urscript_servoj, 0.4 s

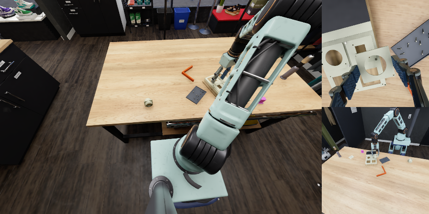R joints 38 41 6 84 -5 55 -52, 495 -321 879, -1 0 -100, -36 93 0, 73. Torso joints 309. Base. Camera -14 129 1428, 50 -5 -87, -9 -100 0
servoj([0.6708, 0.7154, 0.1009, 1.4736, -0.0859, 0.9609, -0.9072])
rq_move(120)
set_torso([0.309])
set_base([0.000, 0.000, 0.0000])

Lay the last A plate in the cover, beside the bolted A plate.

servoj([0.6554, 0.9482, 0.0950, 1.0646, -0.0870, 1.1336, -0.9164])
rq_move(127)
set_base([0.000, 0.000, 0.0001])
